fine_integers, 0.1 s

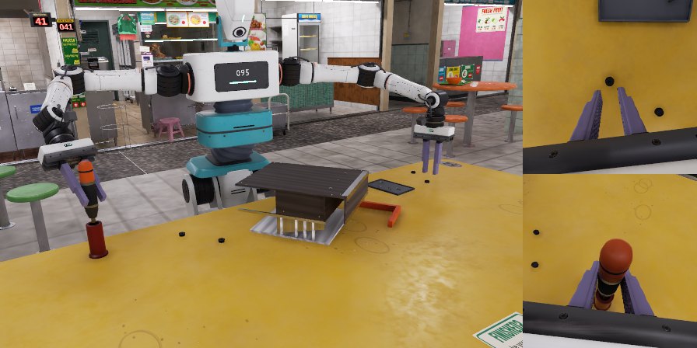R 481 -551 161, 68 28 -68, 38 -92 1, 34. L 451 605 44, 0 0 -100, -94 -34 0, 27. Base. Camera 1543 -577 500, -87 40 -29, 42 91 -4
48096,-55148,16093,-26955,-5399,-11823,3400,45092,60541,4428,25728,-17979,22,2727,0,0,0

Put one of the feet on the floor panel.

48045,-55231,14295,-26987,-5392,-11801,0,45074,60563,4417,25725,-17976,33,2727,-1,0,0
